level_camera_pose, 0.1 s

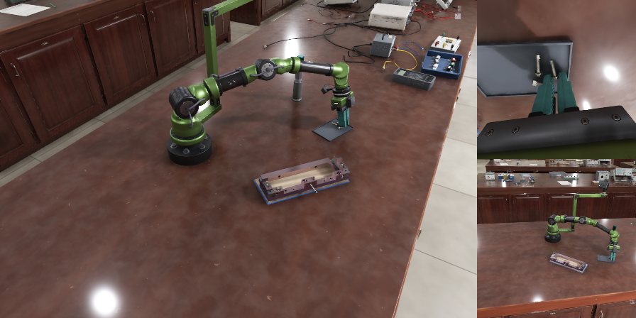R 419 793 1195, 19 97 -17, 68 0 73, 11. Camera 1572, -1 63 77, 100 2 0
R605698549519597483568500573011

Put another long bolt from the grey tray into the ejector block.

R605697549519597483568500573000
